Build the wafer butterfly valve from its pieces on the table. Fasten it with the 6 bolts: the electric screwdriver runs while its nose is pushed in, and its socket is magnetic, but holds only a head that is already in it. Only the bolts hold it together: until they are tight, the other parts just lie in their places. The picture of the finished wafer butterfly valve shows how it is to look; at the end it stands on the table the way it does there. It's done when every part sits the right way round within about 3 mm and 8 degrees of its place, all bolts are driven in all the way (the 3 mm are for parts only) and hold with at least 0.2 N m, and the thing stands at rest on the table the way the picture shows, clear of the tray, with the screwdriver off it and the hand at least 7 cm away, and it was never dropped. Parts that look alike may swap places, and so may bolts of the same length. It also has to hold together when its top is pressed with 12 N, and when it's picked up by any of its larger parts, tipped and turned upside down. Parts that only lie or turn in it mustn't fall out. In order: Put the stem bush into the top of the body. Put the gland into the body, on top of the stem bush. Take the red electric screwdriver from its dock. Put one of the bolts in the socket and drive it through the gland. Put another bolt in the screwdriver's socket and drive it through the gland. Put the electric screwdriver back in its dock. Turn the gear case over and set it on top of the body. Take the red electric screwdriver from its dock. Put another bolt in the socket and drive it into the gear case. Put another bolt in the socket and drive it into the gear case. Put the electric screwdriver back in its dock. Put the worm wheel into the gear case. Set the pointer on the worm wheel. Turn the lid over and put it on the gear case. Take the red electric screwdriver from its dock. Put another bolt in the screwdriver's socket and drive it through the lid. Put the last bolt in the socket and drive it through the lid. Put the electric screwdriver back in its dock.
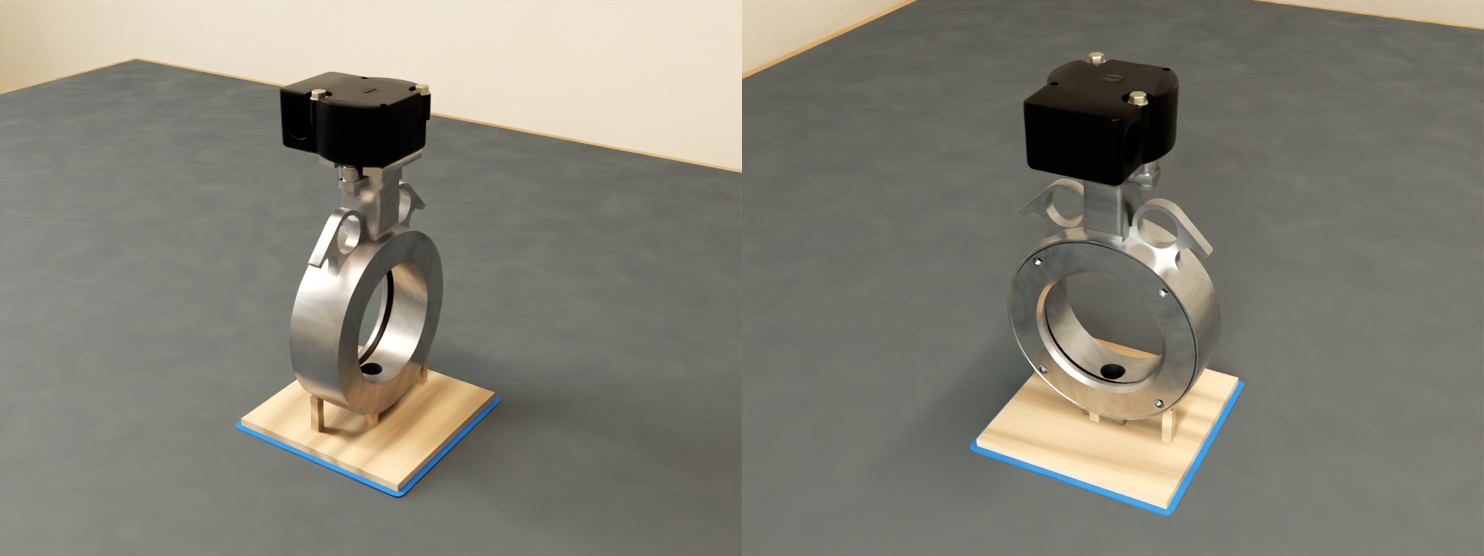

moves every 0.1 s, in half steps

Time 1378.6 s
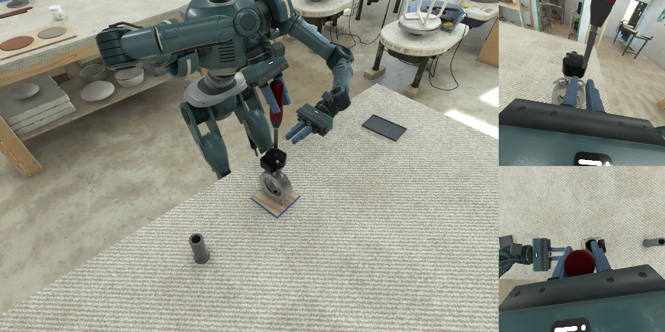C547 R516622414541585468436502423035e421580423 L523658425424522439437498578016e582652532

R502514499
R501514497
R501516497
hold
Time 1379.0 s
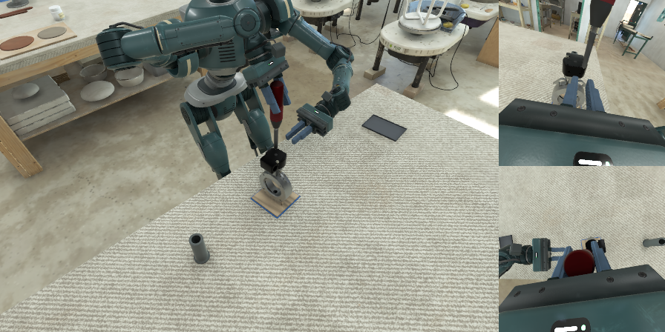C547 R516622414541586468436502423035e421581423 L523658425424522439437498578016e582652532

hold
hold
R501516497
hold
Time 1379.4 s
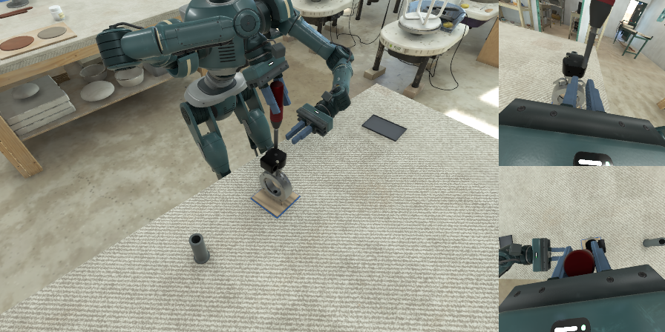C547 R516622414541586468436502423035e421581423 L523658425424522439437498578016e582652532

hold
R502516499
hold
hold
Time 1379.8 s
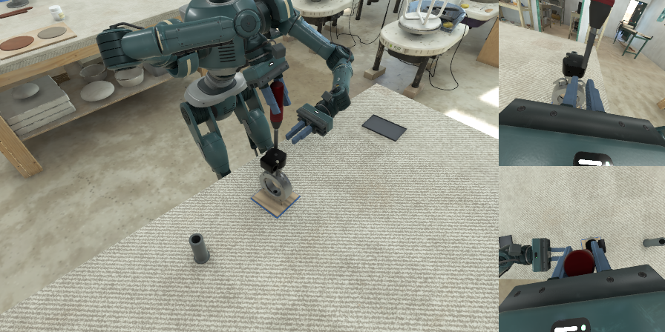C547 R516623414541586468436502423035e422581423 L523658425424522439437498578016e582652532

hold
hold
hold
R501514497
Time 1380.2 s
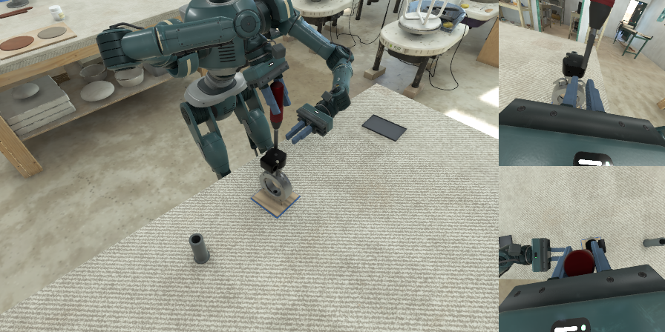C547 R516623414541586468436502423035e422581423 L523658425424522439437498578016e582652532

hold
hold
hold
hold
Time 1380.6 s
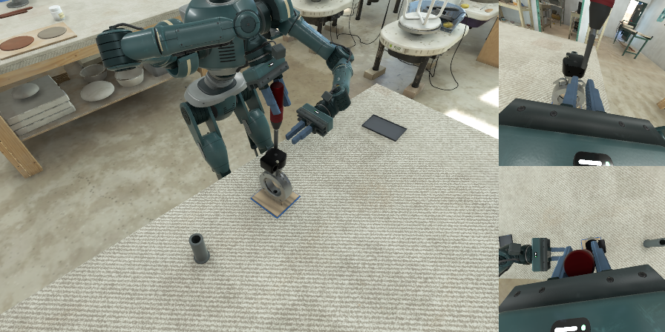C547 R516623414541586469436502423035e421581422 L523658425424522439437498578016e582652532

hold
hold
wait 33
R500508500 L506500504
R500500500 L513498510
